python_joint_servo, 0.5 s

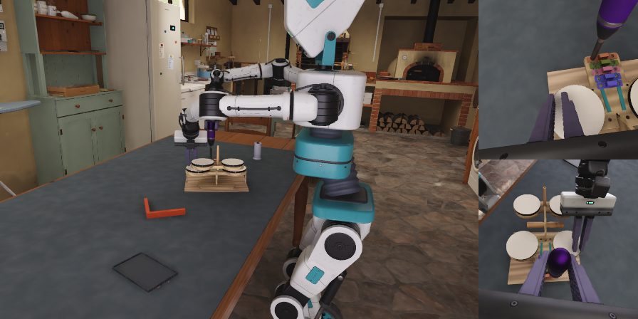R joints 108 40 -119 67 -32 76 92, 539 -177 992, -12 60 -79, 98 21 0, 35. L joints 87 10 -106 66 103 -45 164, 587 -73 854, 19 -46 -87, -92 -38 0, 13. Torso joints 352. Base. Camera -5 1240 1311, 27 -92 -29, -96 -29 4
right.servo_j([1.884, 0.694, -2.080, 1.176, -0.561, 1.320, 1.602])
right.gripper.move(0.035)
left.servo_j([1.526, 0.166, -1.844, 1.145, 1.792, -0.788, 2.860])
left.gripper.move(0.013)
torso.move(0.352)
base.move(0.000, 0.000, 0.000)

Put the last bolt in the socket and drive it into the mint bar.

right.servo_j([1.865, 0.695, -2.079, 1.172, -0.561, 1.309, 1.589])
right.gripper.move(0.025)
left.servo_j([1.517, 0.160, -1.845, 1.133, 1.795, -0.790, 2.852])
